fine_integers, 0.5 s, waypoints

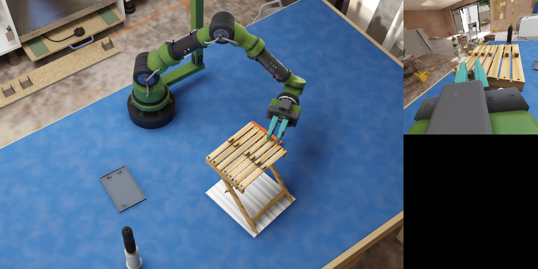R 445 170 221, 56 -83 2, -83 -56 1, 18. Camera 1139 -574 1605, -48 33 -81, 57 82 0
44541,16999,22120,16151,-8470,16352,1792

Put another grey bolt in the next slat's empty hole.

44024,17459,22792,16178,-8523,16284,1209
